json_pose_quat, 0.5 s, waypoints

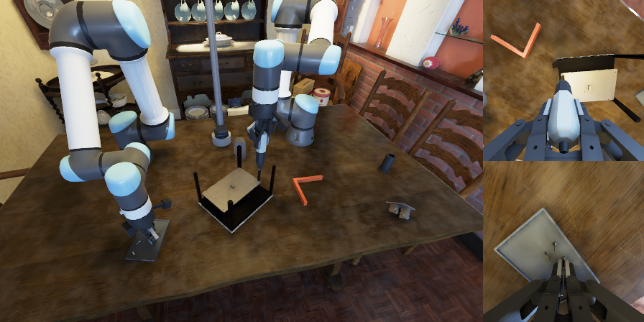R 530 -305 789, 1 -2 -100, 79 61 0, 2. L 384 99 1017, 0 -1 -100, 50 -87 1, 32. Camera 957 -89 1446, -74 15 -66, 20 98 0
{"right": {"position": [0.530, -0.305, 0.789], "rotation": [0.009, 0.440, 0.898, -0.005], "gripper": 0.002}, "left": {"position": [0.384, 0.099, 1.017], "rotation": [0.004, 0.966, 0.259, 0.001], "gripper": 0.032}}

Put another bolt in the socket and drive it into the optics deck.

{"right": {"position": [0.530, -0.305, 0.788], "gripper": 0.000}, "left": {"position": [0.384, 0.099, 1.013], "gripper": 0.023}}
